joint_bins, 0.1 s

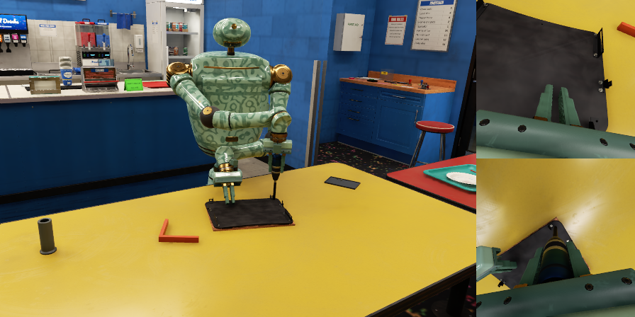R joints 65 -18 -65 56 86 -122 -55, 463 126 149, 2 -1 -100, 33 94 0, 36. L joints 33 -5 -67 74 5 -87 -82, 490 -64 30, 71 1 -70, 2 -100 0, 12. Torso joints 354. Base. Camera 1896 -332 661, -93 19 -30, 19 98 3

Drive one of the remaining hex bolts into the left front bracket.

128 128 128 128 128 128 128 0 128 128 128 128 128 128 128 28 128 128 128 128
